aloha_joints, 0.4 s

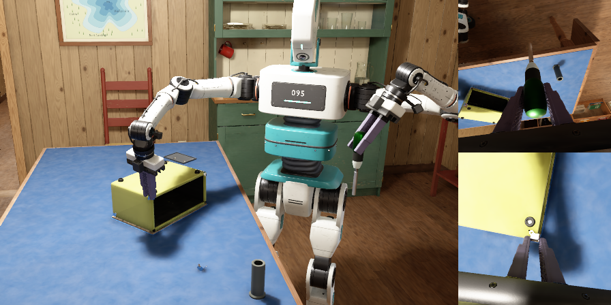R joints 97 35 -122 46 111 -90 20, 540 -412 162, -26 -8 -96, 22 97 -14, 18. L joints 93 74 -65 111 112 -84 -18, 446 253 390, 29 -47 -83, 86 51 1, 38. Torso joints 397. Base. Camera 1829 372 829, -88 -34 -33, -36 93 1
[1.621, 1.286, -1.139, 1.940, 1.951, -1.458, -0.306, 0.29, 1.694, 0.603, -2.135, 0.796, 1.944, -1.568, 0.350, 0.14, 0.397, 0.000, 0.000, 0.000]

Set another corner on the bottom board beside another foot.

[1.622, 1.286, -1.138, 1.941, 1.952, -1.459, -0.306, 0.00, 1.690, 0.620, -2.136, 0.821, 1.937, -1.554, 0.358, 0.10, 0.397, 0.000, 0.000, 0.000]
